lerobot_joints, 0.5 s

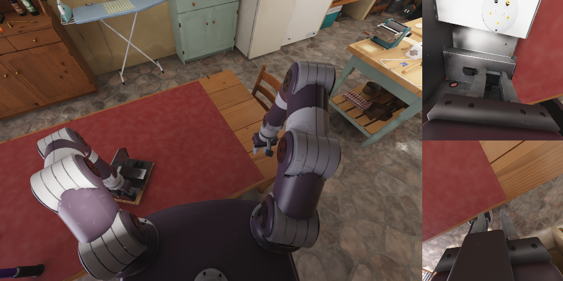R joints 17 40 21 105 0 14 -17, 402 -293 1005, 0 0 -100, 0 -100 0, 34. L joints 33 61 37 79 -15 3 145, 339 375 843, -2 0 -100, -29 -96 0, 30. Torso joints 895. Base. Camera 12 -8 1757, 53 -7 -84, -13 -99 0
{"right_j1.pos": 16.8, "right_j2.pos": 40.3, "right_j3.pos": 21.2, "right_j4.pos": 105.0, "right_j5.pos": 0.2, "right_j6.pos": 13.7, "right_j7.pos": -17.1, "right_grip.pos": 36, "left_j1.pos": 33.5, "left_j2.pos": 61.3, "left_j3.pos": 37.3, "left_j4.pos": 79.1, "left_j5.pos": -14.9, "left_j6.pos": 2.8, "left_j7.pos": 144.6, "left_grip.pos": 32, "t1.pos": 894.6, "forward.pos": 0.0, "left.pos": 0.0, "turn_left.pos": 0.0}

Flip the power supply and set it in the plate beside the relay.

{"right_j1.pos": 16.8, "right_j2.pos": 40.3, "right_j3.pos": 21.1, "right_j4.pos": 105.0, "right_j5.pos": 0.0, "right_j6.pos": 13.8, "right_j7.pos": -16.9, "right_grip.pos": 36, "left_j1.pos": 33.7, "left_j2.pos": 62.5, "left_j3.pos": 37.1, "left_j4.pos": 78.2, "left_j5.pos": -14.8, "left_j6.pos": 2.7, "left_j7.pos": 144.3, "left_grip.pos": 0, "t1.pos": 894.3, "forward.pos": 0.0, "left.pos": 0.0, "turn_left.pos": 0.0}
